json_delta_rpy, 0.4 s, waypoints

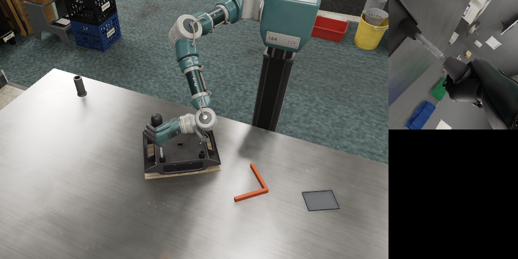R 660 -320 208, -17 -98 -14, 97 -14 -21, 0, tips 37 63 103, 19 34 73, 5 33 72, -9 28 69, -21 28 68. Base. Camera 1330 145 1010, -65 -27 -71, -39 92 1

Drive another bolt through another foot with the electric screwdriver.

{"arm": {"position": {"x": -0.4, "y": 0.1, "z": -2.7}, "rotation": {"roll": -0.6, "pitch": 0.1, "yaw": -0.1}, "thumb": {"thumb_x": -2.0, "thumb_y": 2.4, "thumb_z": -1.0}, "index": {"index_x": 2.0, "index_y": 9.0, "index_z": -18.0}, "middle": {"middle_x": 1.0, "middle_y": 9.0, "middle_z": -16.0}, "ring": {"ring_x": -1.9, "ring_y": 11.9, "ring_z": -18.0}, "little": {"little_x": -1.6, "little_y": 13.1, "little_z": -20.3}}}
